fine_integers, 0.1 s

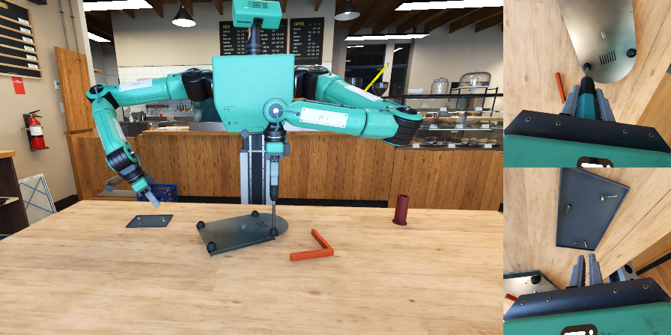R 311 -365 73, -25 40 -88, -84 -54 0, 7. L 423 86 211, 0 0 -100, -100 -1 0, 28. Base. Camera 1146 82 431, -97 -9 -24, -9 100 -1
31092,-36494,7303,-24917,13635,6169,720,42306,8616,21135,-22277,22086,28,2753,0,0,0

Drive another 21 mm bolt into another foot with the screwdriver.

31075,-36508,7284,-24917,13634,6169,860,42282,8588,20768,-22279,22093,26,0,1,-3,-4
